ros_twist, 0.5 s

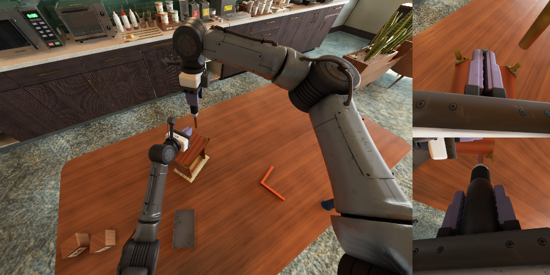R 591 -176 455, 0 1 -100, 73 -69 0, 34. L 617 -141 261, 53 -80 -28, -83 -56 0, 3. Base. Head -27 54. Camera 225 -33 762, 52 -27 -81, -45 -89 0

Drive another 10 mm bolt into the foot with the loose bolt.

right_twist: {linear: {x: 0.026, y: 0.018, z: 0.000}, angular: {x: 0.00, y: 0.00, z: 0.00}}
right_gripper: {position: 0.000}
left_twist: {linear: {x: 0.000, y: 0.000, z: 0.000}, angular: {x: 0.00, y: 0.00, z: 0.00}}
left_gripper: {position: 0.005}
cmd_vel: {linear: {x: 0.000, y: 0.000}, angular: {z: 0.000}}
head: {pan: 0.00, tilt: 0.00}
